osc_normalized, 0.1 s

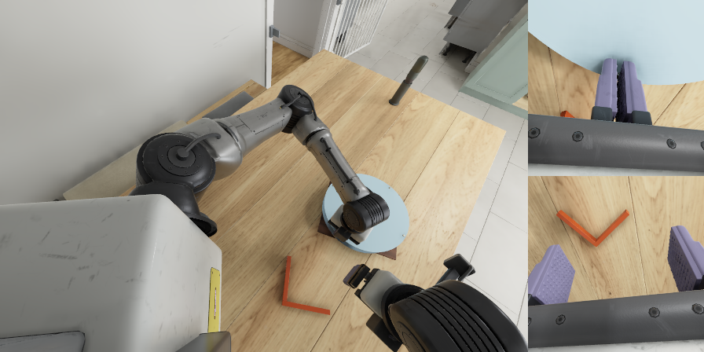R 362 38 274, 13 11 -98, 64 -77 0, 94. L 412 207 65, 0 0 -100, 68 -73 0, 5. Base. Camera 165 66 686, 4 49 -87, 100 -8 0

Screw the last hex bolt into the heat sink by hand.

[0.000, 0.000, 0.000, 0.000, 0.000, 0.000, -1.00, 0.003, 0.003, 0.000, -0.002, -0.002, -0.319, 1.00, 0.000, 0.000, 0.000]
